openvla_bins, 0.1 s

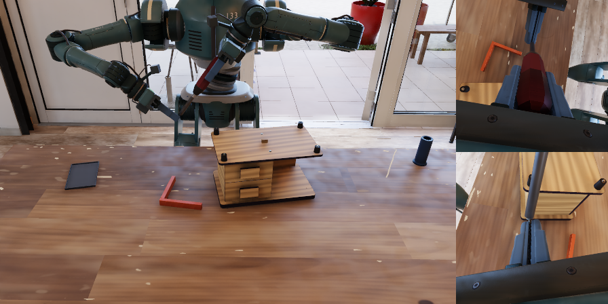R -163 -108 1168, 76 56 33, 25 23 -94, 2. L -51 -225 1100, -58 69 44, 2 -53 85, 31. Base. Camera 753, 0 -85 -53

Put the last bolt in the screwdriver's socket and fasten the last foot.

128 128 129 135 133 132 1 128 128 128 128 128 128 0 128 128 128
